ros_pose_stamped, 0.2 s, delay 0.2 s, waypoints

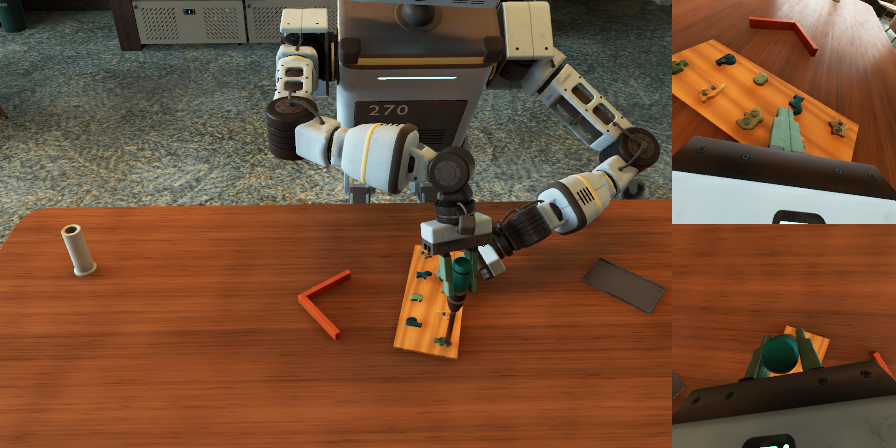R 633 31 174, 41 11 -91, 26 -97 0, 33. L 446 47 22, 15 -85 -50, -98 -17 -1, 0. Base. Camera 1350 -199 893, -78 1 -63, 2 100 0
right_pose: {position: {x: 0.6333, y: 0.0309, z: 0.1741}, orientation: {x: -0.968, y: -0.127, z: -0.215, w: 0.028}}
right_gripper: {position: 0.0325}
left_pose: {position: {x: 0.4459, y: 0.0474, z: 0.0218}, orientation: {x: 0.662, y: -0.558, z: 0.385, w: 0.318}}
left_gripper: {position: 0.0000}
base: {forward: 0.0000, left: 0.0000, turn_left: 0.000}

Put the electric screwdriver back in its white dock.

right_pose: {position: {x: 0.6333, y: 0.0309, z: 0.2141}, orientation: {x: -0.968, y: -0.128, z: -0.214, w: 0.032}}
right_gripper: {position: 0.0000}
left_pose: {position: {x: 0.4440, y: 0.0495, z: 0.0098}, orientation: {x: 0.671, y: -0.563, z: 0.370, w: 0.310}}
base: {forward: 0.0000, left: 0.0005, turn_left: 0.000}
